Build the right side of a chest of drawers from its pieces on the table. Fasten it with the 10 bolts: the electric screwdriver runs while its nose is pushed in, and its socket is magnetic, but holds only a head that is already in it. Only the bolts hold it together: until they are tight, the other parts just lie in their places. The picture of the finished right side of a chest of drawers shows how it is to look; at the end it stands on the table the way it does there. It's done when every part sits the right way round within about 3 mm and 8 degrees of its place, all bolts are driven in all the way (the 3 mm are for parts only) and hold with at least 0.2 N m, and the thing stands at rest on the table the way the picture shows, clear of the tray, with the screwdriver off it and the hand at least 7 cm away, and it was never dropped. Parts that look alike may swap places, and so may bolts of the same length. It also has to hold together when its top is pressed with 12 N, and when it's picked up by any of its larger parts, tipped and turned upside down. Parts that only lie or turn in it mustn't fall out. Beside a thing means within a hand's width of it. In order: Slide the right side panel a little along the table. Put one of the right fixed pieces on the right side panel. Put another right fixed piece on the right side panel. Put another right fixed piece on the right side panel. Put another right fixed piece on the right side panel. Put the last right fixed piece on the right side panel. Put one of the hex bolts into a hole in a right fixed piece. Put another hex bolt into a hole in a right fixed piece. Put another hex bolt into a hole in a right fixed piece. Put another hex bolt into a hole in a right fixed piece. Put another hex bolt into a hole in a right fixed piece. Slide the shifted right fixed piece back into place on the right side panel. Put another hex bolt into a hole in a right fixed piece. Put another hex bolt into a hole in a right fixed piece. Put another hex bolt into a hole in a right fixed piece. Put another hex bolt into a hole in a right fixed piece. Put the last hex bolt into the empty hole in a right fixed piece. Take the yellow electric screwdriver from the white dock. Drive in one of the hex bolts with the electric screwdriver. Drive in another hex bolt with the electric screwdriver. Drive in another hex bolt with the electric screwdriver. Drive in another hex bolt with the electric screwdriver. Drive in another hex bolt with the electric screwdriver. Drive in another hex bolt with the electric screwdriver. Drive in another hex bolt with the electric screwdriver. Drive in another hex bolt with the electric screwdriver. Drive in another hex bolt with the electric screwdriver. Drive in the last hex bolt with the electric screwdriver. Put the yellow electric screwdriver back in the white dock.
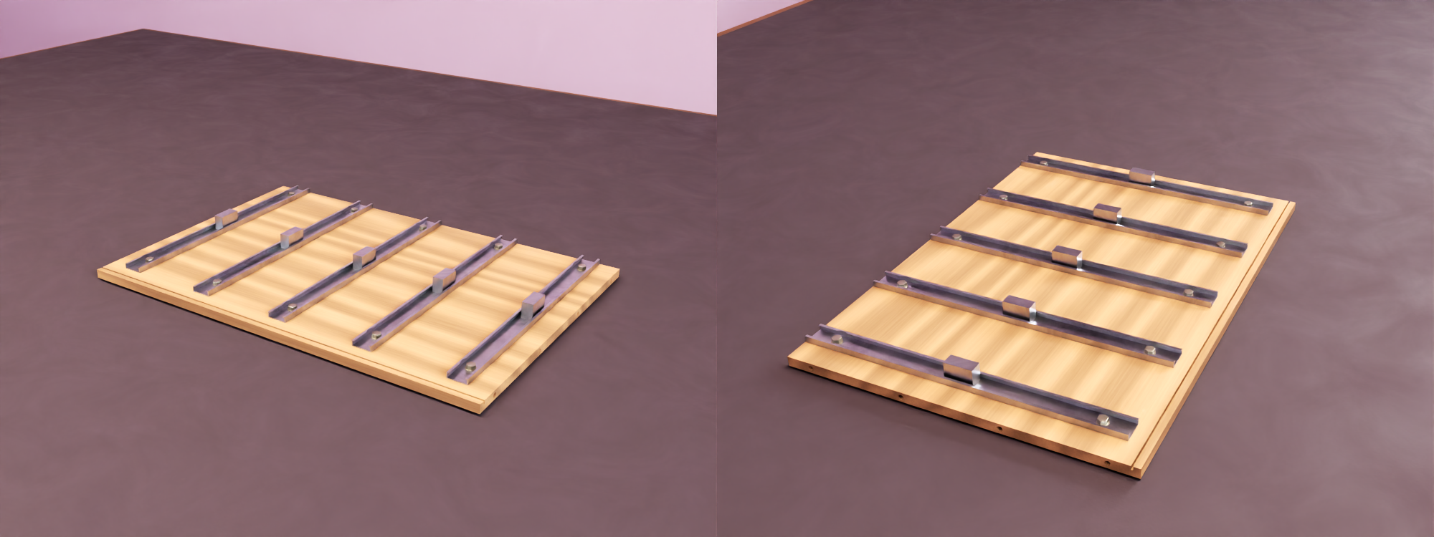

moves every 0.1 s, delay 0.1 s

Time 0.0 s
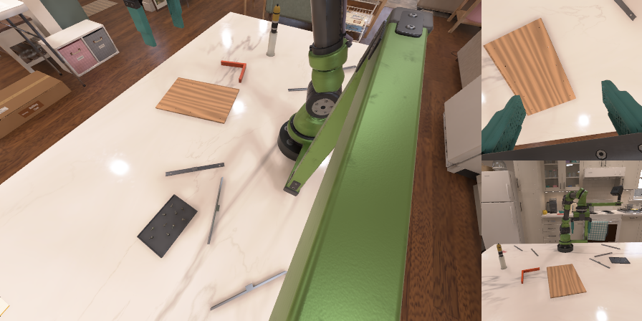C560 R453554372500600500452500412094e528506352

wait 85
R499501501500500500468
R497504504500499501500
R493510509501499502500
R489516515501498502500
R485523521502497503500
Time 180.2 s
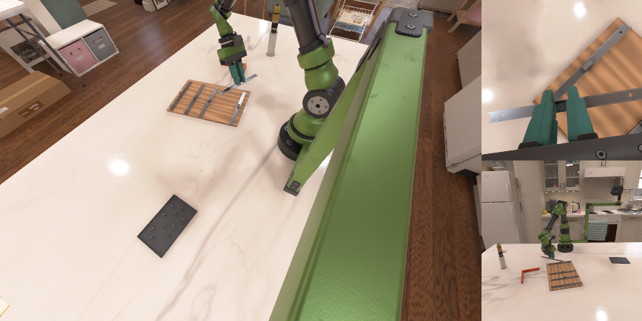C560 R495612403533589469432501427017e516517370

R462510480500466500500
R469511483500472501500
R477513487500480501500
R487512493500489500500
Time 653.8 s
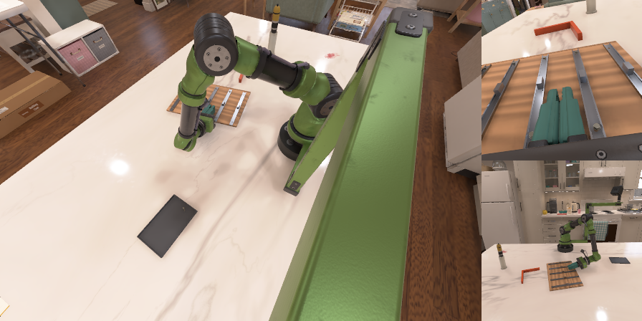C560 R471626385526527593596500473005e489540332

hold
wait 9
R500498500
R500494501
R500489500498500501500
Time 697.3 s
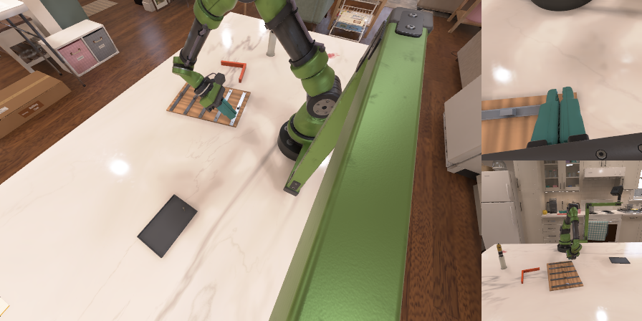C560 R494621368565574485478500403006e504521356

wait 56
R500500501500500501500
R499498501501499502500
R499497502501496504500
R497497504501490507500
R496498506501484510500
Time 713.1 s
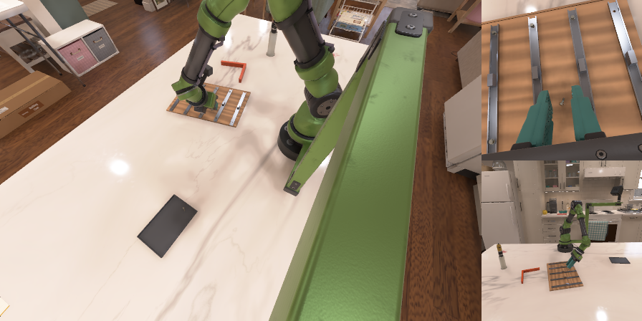C560 R472623386519581556594501467026e508517345

R502501502495527503500
R502501501496523503500
R501500501497516502500
R500500501499509502500
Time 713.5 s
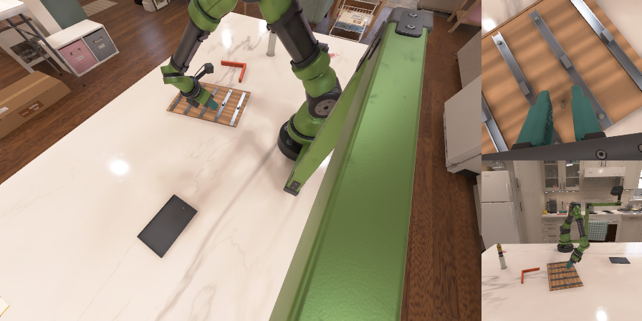C560 R472624387536586537572500430026e505520351

R500500500500504501500
R500500500
hold
hold
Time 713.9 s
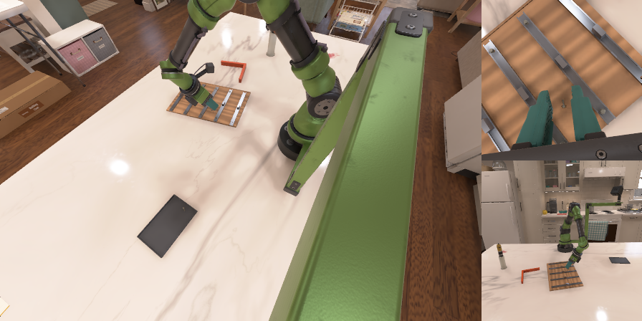C560 R472624387537586534568501426026e505520351

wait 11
R500500500500500500495
hold
R500501500
R500502500500500500495
R500503500500499500500
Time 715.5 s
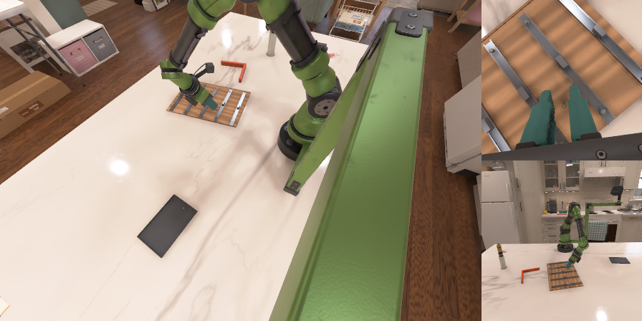C560 R472624387537586535568501426016e505520351

R499502500500499500495
R499502500
R500503500500499500500
R501504500
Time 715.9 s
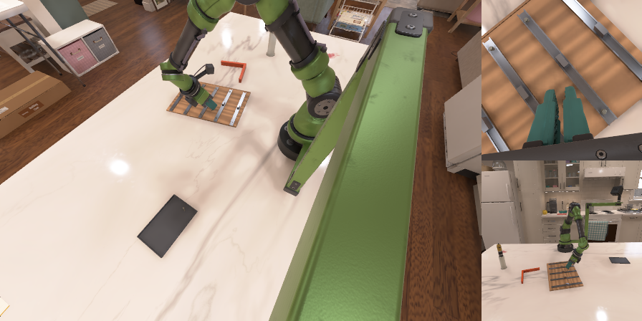C560 R472625387536586535568501427011e504521351

R501505500
R500505500
R500504500
R499503500
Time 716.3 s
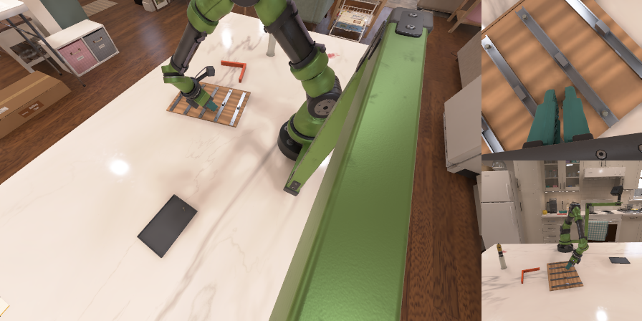C560 R472627387536586535569501428011e503522352

hold
hold
R500500500500500500497
hold
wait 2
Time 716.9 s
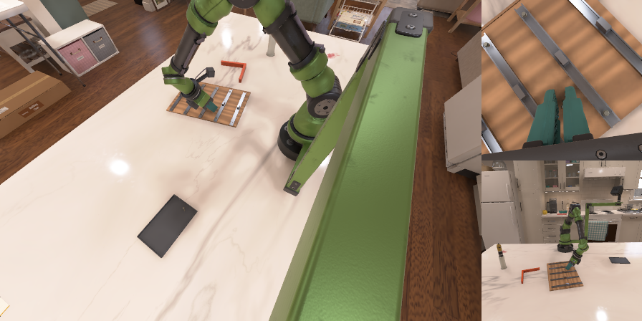C560 R472628387536586535569501428011e503522352

R500500500500500500497
hold
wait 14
R500499500
R500496500
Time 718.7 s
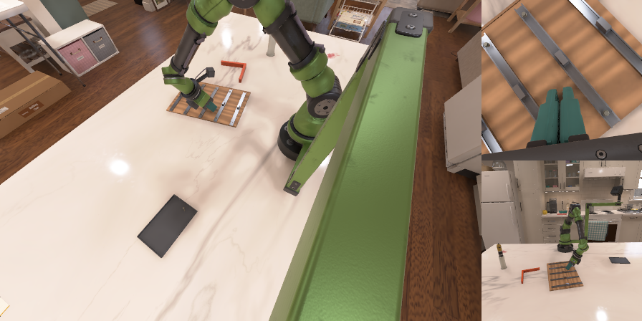C560 R472628387536586535569501428006e503522352

R500493500500499500500
R500491500500495501500
R499489500502490503500
R499489500504485506500
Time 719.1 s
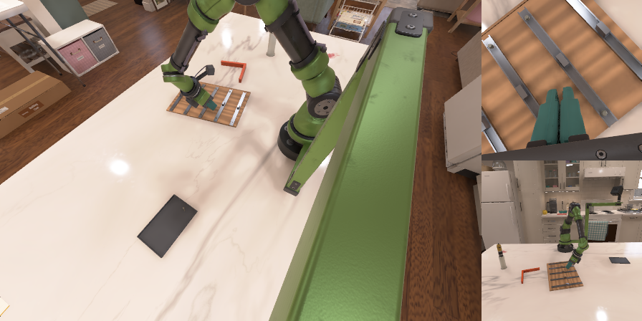C560 R472625387535587536571501430006e505520351

R499492500506482509500
R499498500507480512500
R499503500507482512500
R500506499505487511500
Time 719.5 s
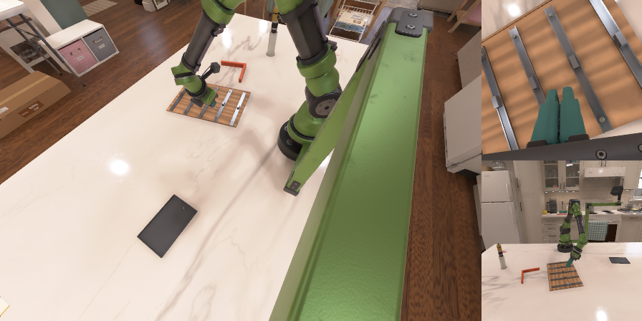C560 R472622387509586551587518453006e514512346

R500508499503492508500
R500508499502496504500
R501507500501498502500
R501504500
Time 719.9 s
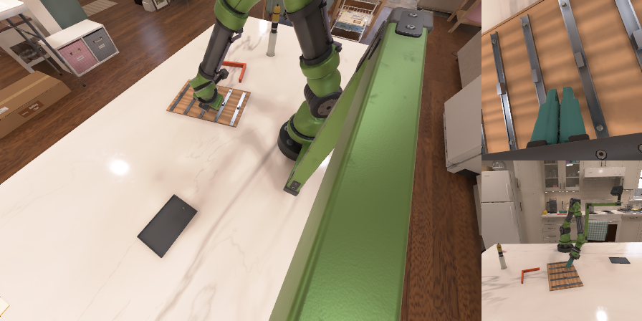C560 R472625386496584555589529464006e515512343

R501502500
R500501500
hold
hold
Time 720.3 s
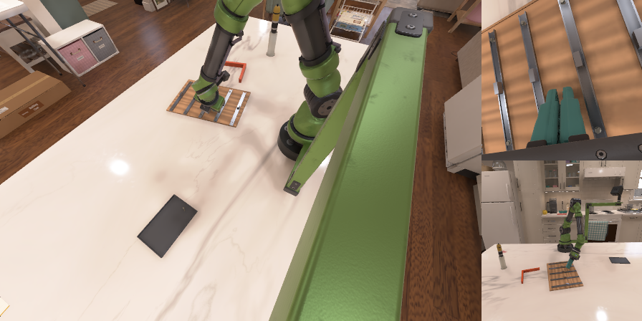C560 R472626386494583555589529464006e514512343

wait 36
R500500500500500500505
hold
hold
hold
hold
hold
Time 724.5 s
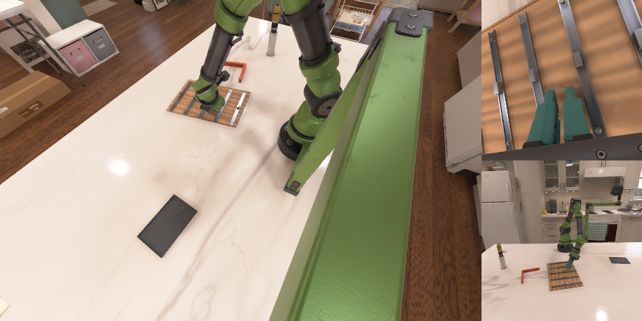C560 R472626386494583555589529464011e514512343

R499500500500500499500
R499500499501500496500
R500500499502500493500
R500499499504499489500
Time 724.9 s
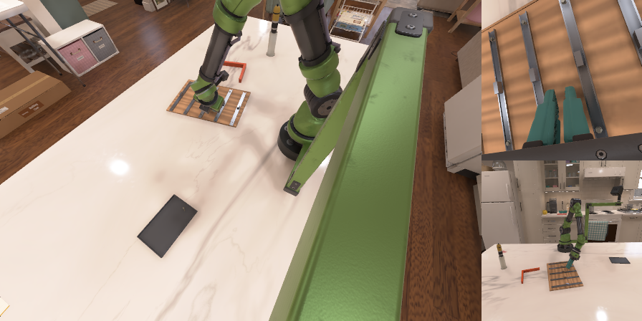C560 R472626386498583556590526465011e513513343

R499498498506499485500
R498498497508498482500
R498498497511498483511
R498498496514498485500
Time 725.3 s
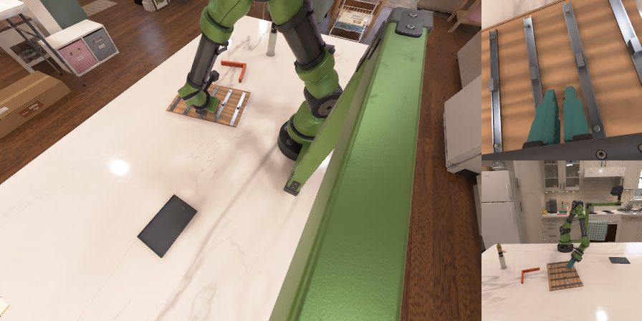C560 R472626385512578562594511468011e508517341

R498498496517499487500
R498498497520500490500
R498498497521500493500
R499499497520499494500
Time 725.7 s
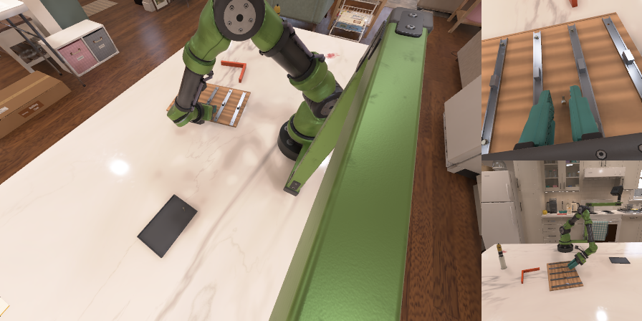C560 R471625384525557578595500470022e499527332

R499500497517499494500
R499501497514500496500
R500500498510500497500
R501500499506500498500
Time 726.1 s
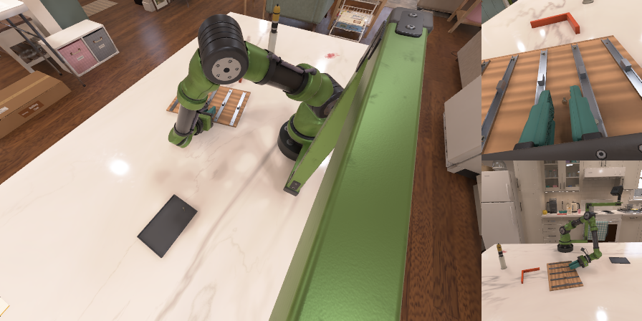C560 R470625382528533590596500471022e493539321

R501500500503500499500
hold
hold
hold
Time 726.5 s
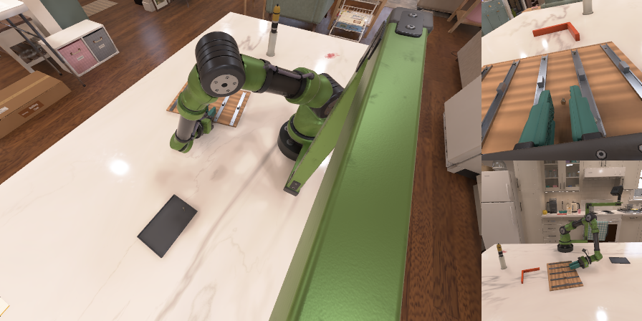C560 R470625382528527592596500471022e492542319

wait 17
R500500501500500500493
hold
R501501503
R501502503
R501502504
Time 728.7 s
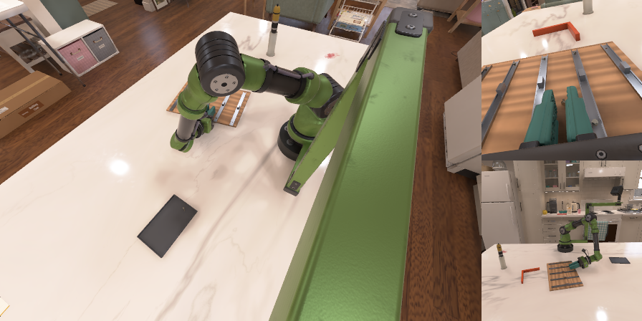C560 R471625383528527592596500471015e492542319

R501502503
R501501503
R501501502
R501501502
